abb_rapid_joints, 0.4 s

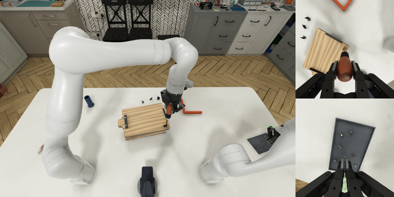R joints -85 42 -25 106 28 38 162, 224 -742 806, 0 0 -100, 88 47 0, 2. L joints 49 31 -22 74 11 77 -21, 308 -118 1028, 0 0 -100, -75 -66 0, 34. Camera -84 -1 1581, 63 -1 -77, -1 -100 0
T_ROB_R: MoveAbsJ [-85.2,42.1,-25.2,105.7,27.5,38.0,162.0], vmax, fine, tool0;
T_ROB_R: g_MoveTo 1.7;
T_ROB_L: MoveAbsJ [48.6,31.3,-21.5,73.8,11.4,77.1,-20.9], vmax, fine, tool0;
T_ROB_L: g_MoveTo 33.9;

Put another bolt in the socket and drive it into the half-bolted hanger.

T_ROB_R: g_MoveTo 0.0;
T_ROB_L: MoveAbsJ [48.3,31.4,-21.6,75.0,11.3,75.5,-20.9], vmax, fine, tool0;
T_ROB_L: g_MoveTo 0.3;
